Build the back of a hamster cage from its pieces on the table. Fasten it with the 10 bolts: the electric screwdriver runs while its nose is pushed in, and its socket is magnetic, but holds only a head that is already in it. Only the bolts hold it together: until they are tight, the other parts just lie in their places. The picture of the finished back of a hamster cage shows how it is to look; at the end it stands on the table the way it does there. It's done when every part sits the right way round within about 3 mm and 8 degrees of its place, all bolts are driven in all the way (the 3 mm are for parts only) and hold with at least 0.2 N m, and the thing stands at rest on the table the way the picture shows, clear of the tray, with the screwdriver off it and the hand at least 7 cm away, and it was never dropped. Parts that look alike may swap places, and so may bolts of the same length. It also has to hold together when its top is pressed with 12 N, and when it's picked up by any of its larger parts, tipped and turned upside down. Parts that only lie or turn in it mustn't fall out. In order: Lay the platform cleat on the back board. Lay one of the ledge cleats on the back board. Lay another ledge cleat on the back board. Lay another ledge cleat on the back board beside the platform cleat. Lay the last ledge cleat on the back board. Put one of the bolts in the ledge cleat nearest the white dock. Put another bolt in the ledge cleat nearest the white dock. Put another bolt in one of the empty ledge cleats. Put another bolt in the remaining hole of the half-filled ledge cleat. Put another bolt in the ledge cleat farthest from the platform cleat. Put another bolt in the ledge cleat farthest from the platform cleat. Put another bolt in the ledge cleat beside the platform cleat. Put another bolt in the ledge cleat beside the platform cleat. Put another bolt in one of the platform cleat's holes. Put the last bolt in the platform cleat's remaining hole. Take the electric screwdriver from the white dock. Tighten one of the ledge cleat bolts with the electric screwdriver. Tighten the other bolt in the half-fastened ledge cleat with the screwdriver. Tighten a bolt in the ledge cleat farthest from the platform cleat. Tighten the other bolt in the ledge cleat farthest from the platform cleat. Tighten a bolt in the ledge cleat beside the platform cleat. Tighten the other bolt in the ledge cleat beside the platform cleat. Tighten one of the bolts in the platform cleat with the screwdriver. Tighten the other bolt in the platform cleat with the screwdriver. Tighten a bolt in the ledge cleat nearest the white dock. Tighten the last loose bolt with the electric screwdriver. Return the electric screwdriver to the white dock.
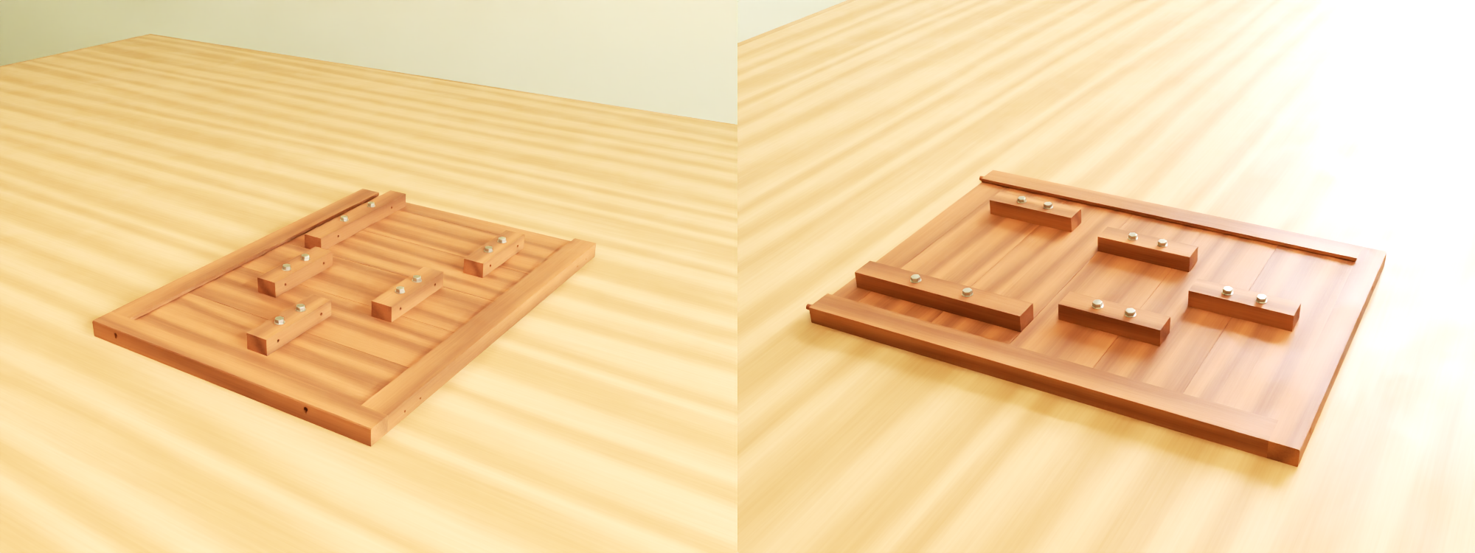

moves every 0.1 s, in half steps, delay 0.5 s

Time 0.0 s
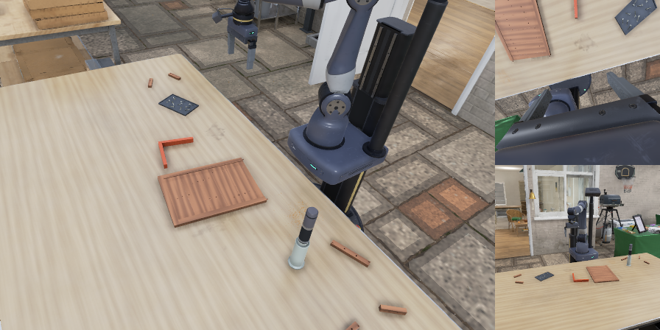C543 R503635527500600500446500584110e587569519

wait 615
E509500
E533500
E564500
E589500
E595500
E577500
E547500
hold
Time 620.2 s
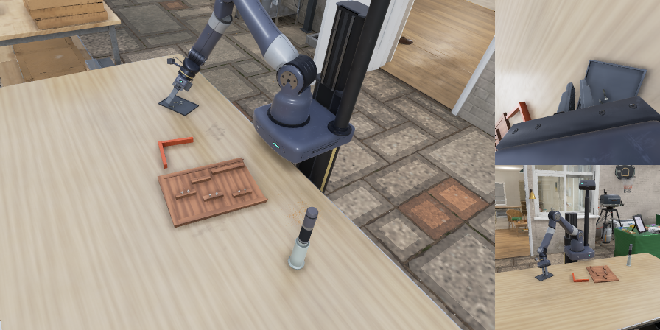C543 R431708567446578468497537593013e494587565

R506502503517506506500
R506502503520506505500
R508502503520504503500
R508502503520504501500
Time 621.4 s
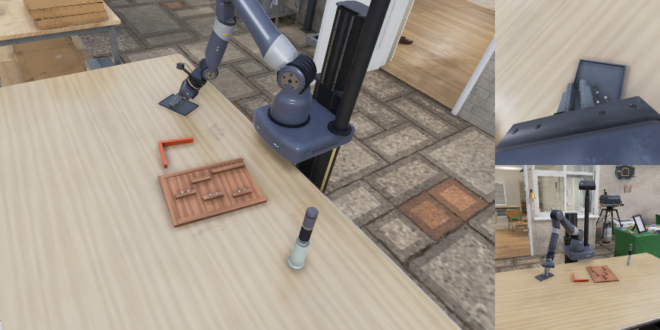C543 R435711569433574501505502600014e492585559

R500504500
R500502500
R502502500
hold
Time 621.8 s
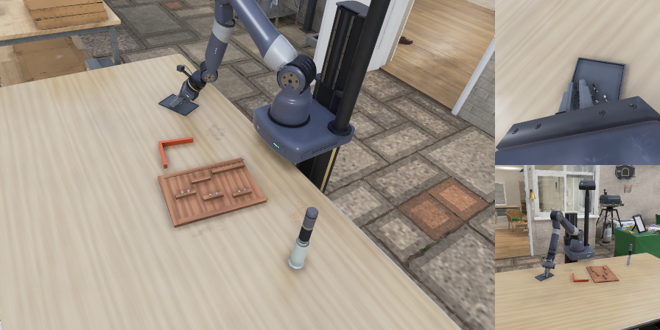C543 R435713570433574504505500600010e490586559

R502500500500500500490
hold
hold
R500500498
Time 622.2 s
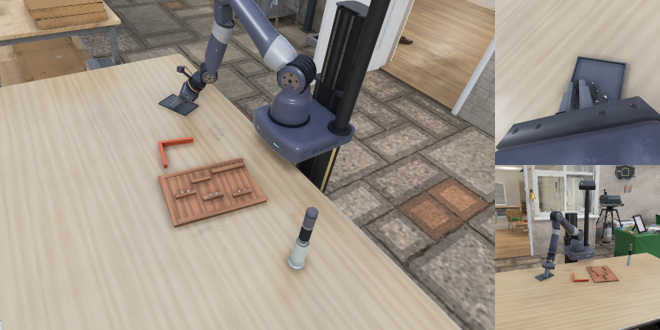C543 R435714570433574503505500600010e490587559

hold
hold
R500500500
hold
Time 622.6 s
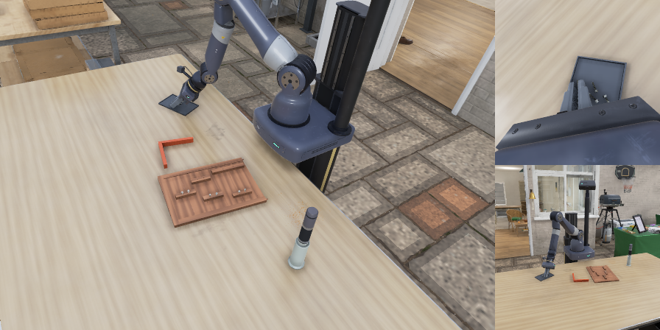C543 R435714570433574503505500600006e490587559

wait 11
R500498500
R500494500
R503486494498502500500
R506478485492506499500
R512472471484510500500
R518466454474518499500
R525462435466524497500
R531462415456530496500
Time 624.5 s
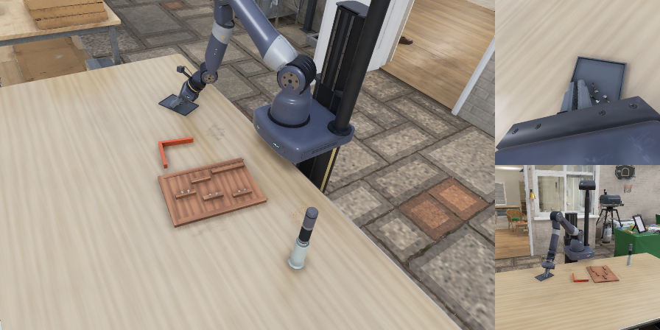C543 R435713570433574503505500600006e490587559

R535466406450534495500
R536466400446534493500
R536468400447534491500
R538468400445534489500
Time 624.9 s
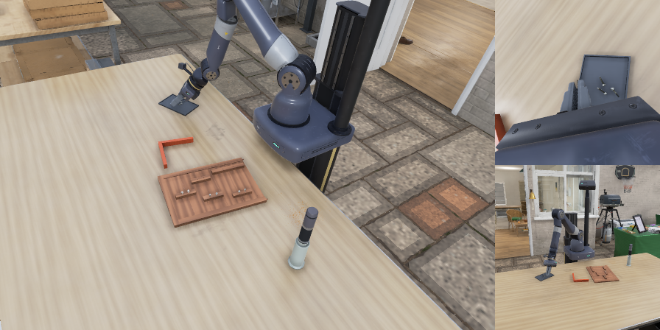C543 R438706562434575499516515598006e494579552

R536470400447532487500
R536476398448530483500
R538484396450528481500
R540492398451526477500
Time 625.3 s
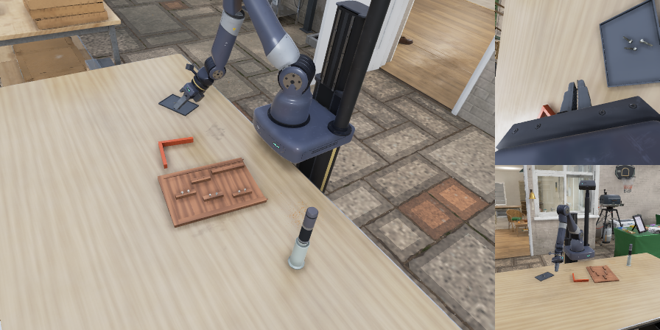C543 R444700545436576490537542583006e498573545

R540500398451524471500
R540510400456524468500
R540516400458524466500
R540518400460522464500
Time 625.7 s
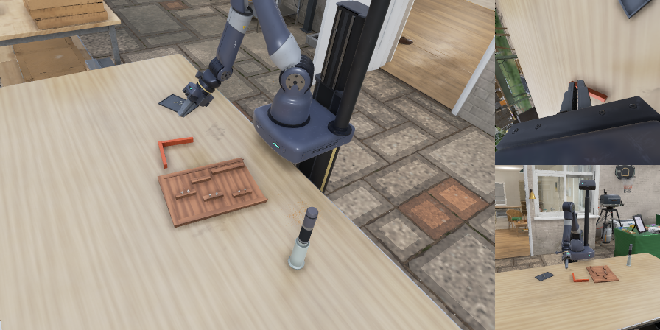C543 R452694523439575476559564549006e504566534

R540518400463522461500
R539518402465522459500
R536518410471520464500
R530522423476516469500
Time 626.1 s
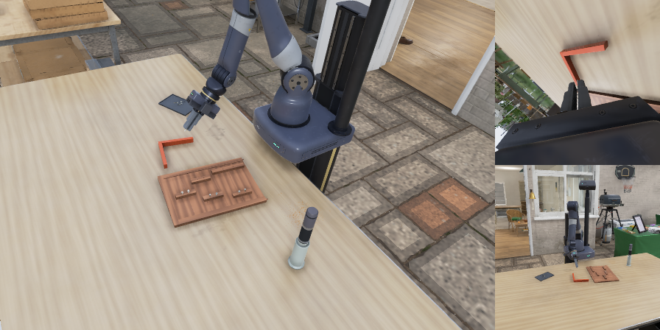C543 R461694498449576459581559509006e504566521

R522526442481512475500
R515526464488508484500
R509520479493504491500
R503514490
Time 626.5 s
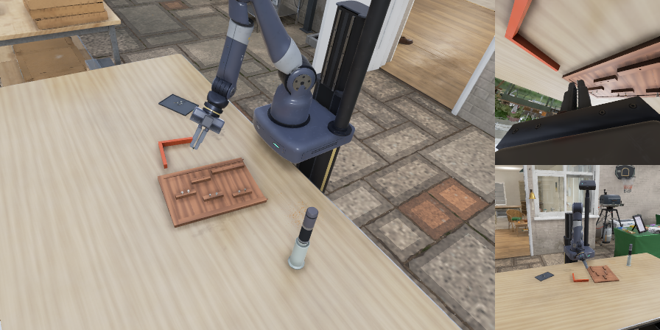C543 R469697479461576448592536484006e501569512

R500510498
hold
hold
hold
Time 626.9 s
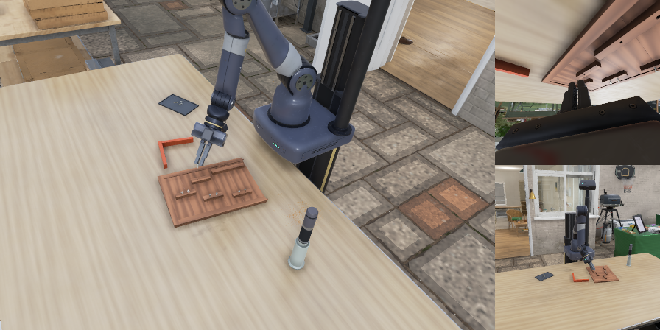C543 R474703466470575441595515471006e497574503

hold
hold
hold
hold
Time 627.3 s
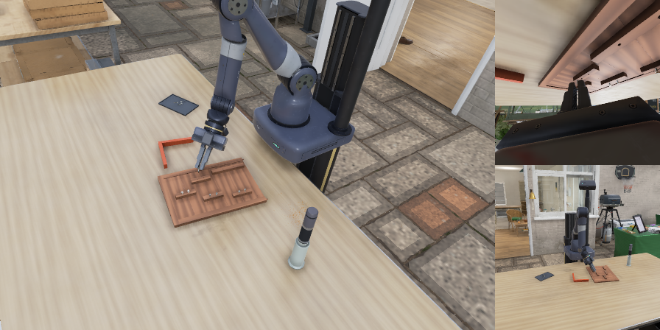C543 R474705465471575440595513471006e495577501

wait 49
R502500498
R503502492500502500500
R502504484
R499504478
R499506478
R500508484
R501508492
R500508498
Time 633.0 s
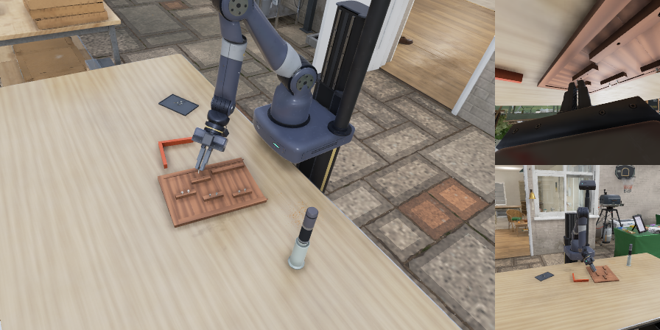C543 R474705464470575440594513470006e495577500

R500506500
R500504502
R500504502
hold
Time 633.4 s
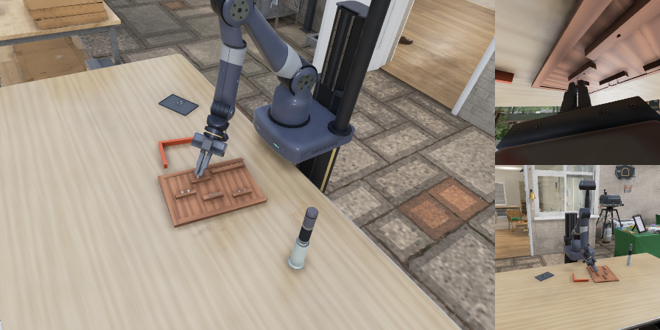C543 R474707459470575441594513470006e495579496

hold
hold
hold
hold
